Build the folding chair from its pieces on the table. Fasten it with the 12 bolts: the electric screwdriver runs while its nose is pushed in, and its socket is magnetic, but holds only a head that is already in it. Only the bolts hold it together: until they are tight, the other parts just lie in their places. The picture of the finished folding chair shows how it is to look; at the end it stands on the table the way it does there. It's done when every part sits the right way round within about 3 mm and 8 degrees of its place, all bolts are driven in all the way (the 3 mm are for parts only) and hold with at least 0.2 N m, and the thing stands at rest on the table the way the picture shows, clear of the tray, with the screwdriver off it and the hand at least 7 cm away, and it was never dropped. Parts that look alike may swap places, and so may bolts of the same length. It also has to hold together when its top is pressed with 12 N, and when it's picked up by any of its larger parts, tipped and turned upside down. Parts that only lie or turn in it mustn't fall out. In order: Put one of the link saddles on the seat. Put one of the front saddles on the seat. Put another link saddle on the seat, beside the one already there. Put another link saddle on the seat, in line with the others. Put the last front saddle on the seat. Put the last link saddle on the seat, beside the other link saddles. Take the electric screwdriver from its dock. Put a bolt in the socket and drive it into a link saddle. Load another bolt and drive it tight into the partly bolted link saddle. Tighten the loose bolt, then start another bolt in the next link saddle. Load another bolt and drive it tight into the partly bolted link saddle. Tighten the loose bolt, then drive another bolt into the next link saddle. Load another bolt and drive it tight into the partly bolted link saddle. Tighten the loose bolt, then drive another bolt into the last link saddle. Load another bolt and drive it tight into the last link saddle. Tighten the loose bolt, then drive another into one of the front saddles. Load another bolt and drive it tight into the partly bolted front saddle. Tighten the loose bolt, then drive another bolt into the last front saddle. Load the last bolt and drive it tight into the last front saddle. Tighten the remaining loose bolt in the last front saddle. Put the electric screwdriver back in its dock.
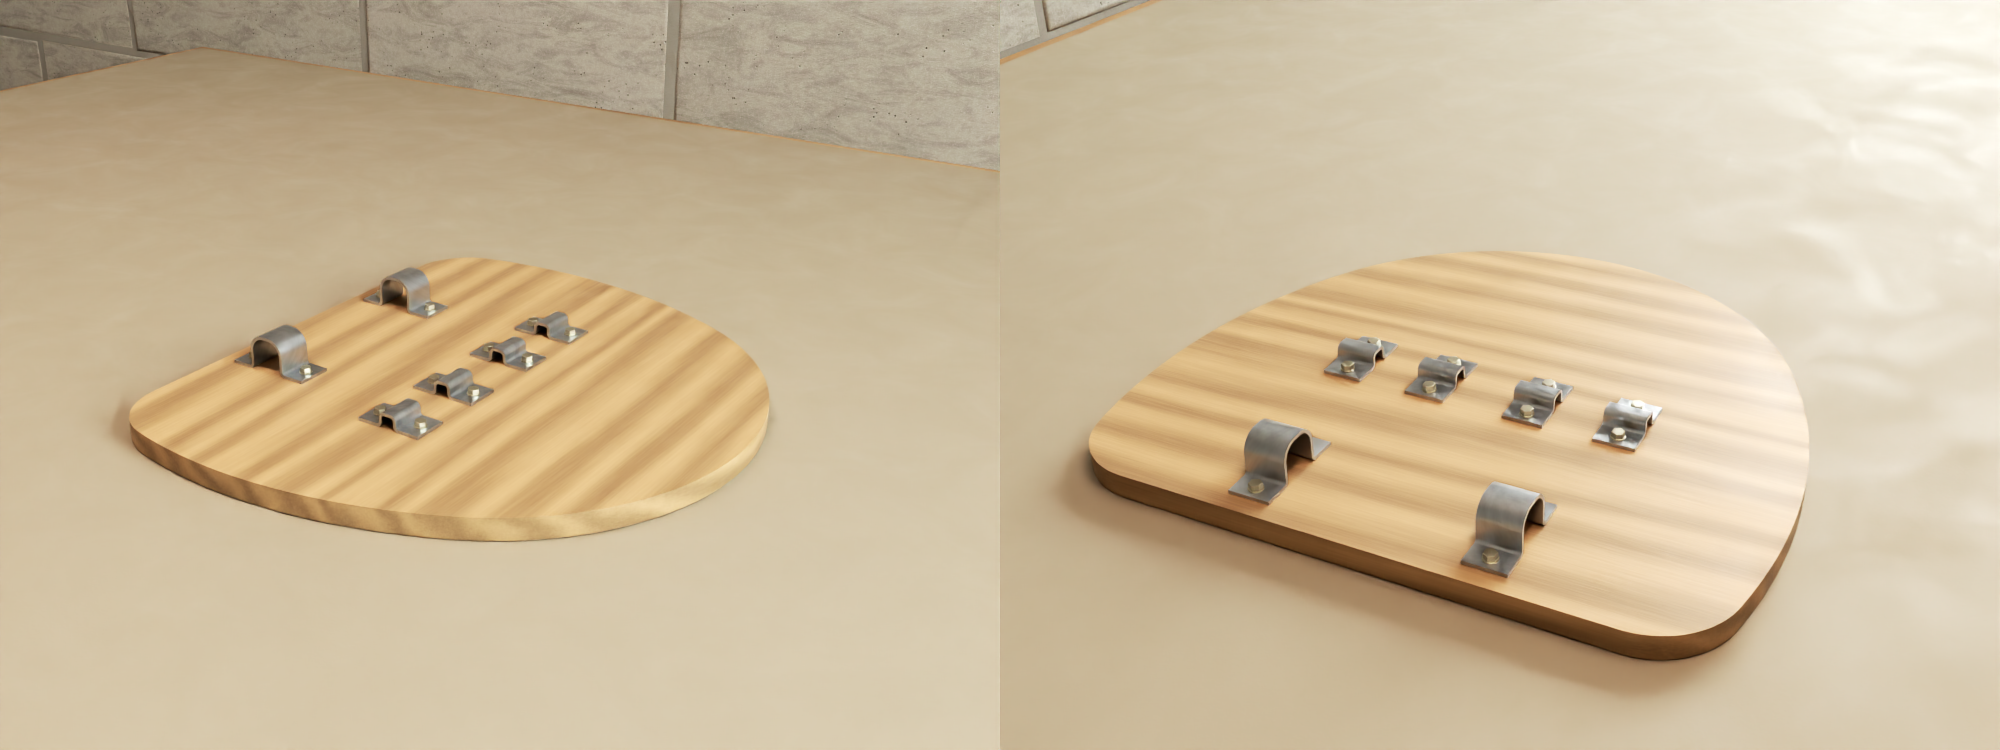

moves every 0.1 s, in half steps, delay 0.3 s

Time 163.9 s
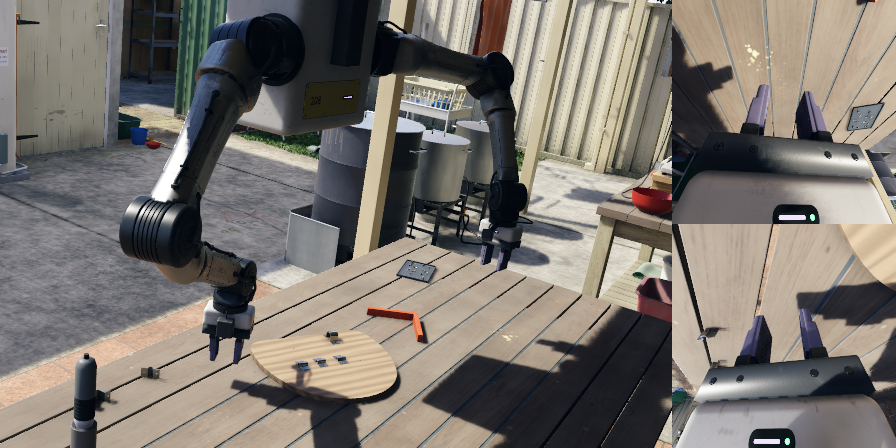C517 R464687589499600500599501490037e440595525 L619653694501600502428499569036e605542741

R408500442500526500500e453446482
R407500444500526500500
R413502449500524500500
R418500455500522500500
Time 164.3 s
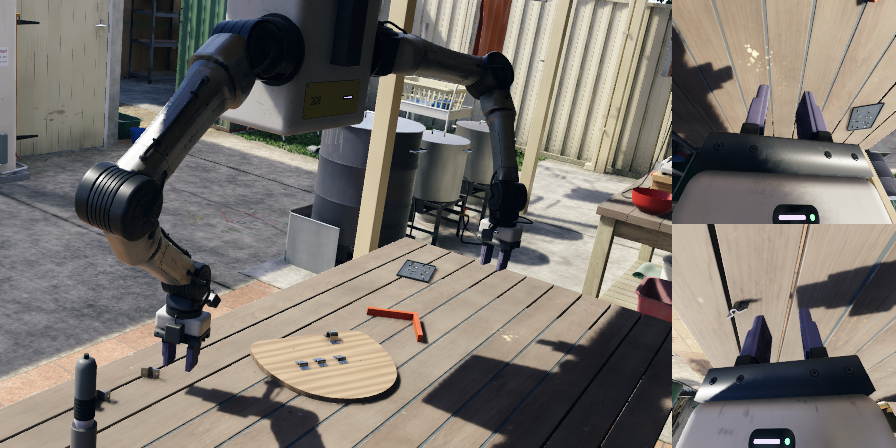C517 R443687577499600501596501471037e427583521 L619653694501600502428499569036e605542741

R437498464500516500500
R457498474499512502500
R477500487
R491500496500502500500
